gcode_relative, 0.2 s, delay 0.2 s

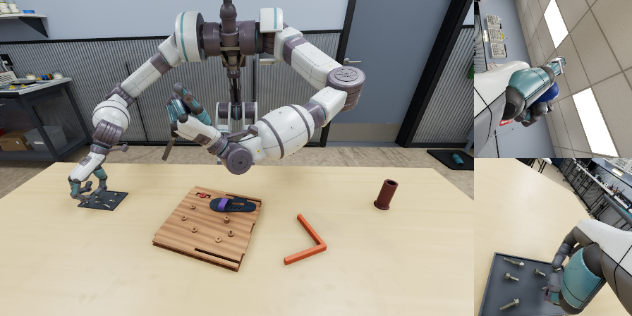R 672 -486 24, 12 -7 -99, 87 -47 14, 2, tips 24 42 134, 27 74 136, 9 54 93. L 706 -81 427, -46 -52 72, -86 44 -24, 0, tips 86 -117 98, 31 -45 91, 8 -44 77. Base. Camera 1233 127 550, -85 -9 -52, -8 100 -3

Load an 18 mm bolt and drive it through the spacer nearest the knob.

T1 G91 G1 X2.1 Y3.5 Z-2.1 A0.0 B0.0 C0.0 S1.9
